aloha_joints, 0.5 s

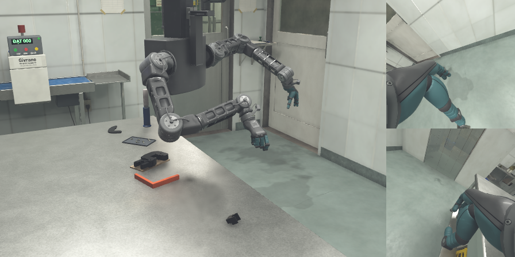R joints 38 29 -59 111 10 -99 88, 521 -106 63, 7 8 -99, 86 -50 2, 27, tips 16 17 107, 16 75 108, 6 44 75, -10 40 66. L joints 43 101 -70 107 56 -71 111, 356 648 80, 0 -8 -100, -2 -100 8, 96, tips 15 12 123, 23 -105 124, 6 -107 125, -10 -41 66. Torso joints 298. Base. Camera 1269 -1653 700, -56 77 -30, 81 58 -1
[0.758, 1.763, -1.225, 1.875, 0.973, -1.232, 1.937, 1.00, 0.015, 0.012, 0.123, 0.023, -0.105, 0.124, 0.006, -0.107, 0.125, -0.010, -0.041, 0.066, 0.671, 0.508, -1.029, 1.938, 0.167, -1.720, 1.542, 0.28, 0.016, 0.017, 0.107, 0.016, 0.075, 0.108, 0.006, 0.044, 0.075, -0.010, 0.040, 0.066, 0.298, 0.000, 0.000, 0.000]

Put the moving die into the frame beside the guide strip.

[0.759, 1.763, -1.224, 1.876, 0.973, -1.234, 1.938, 1.00, 0.015, 0.012, 0.123, 0.023, -0.106, 0.125, 0.006, -0.106, 0.125, -0.010, -0.041, 0.066, 0.599, 0.692, -0.865, 1.868, 0.242, -1.552, 1.627, 0.25, 0.016, 0.020, 0.106, 0.016, 0.074, 0.108, 0.006, 0.044, 0.074, -0.010, 0.040, 0.067, 0.298, 0.000, 0.000, 0.000]
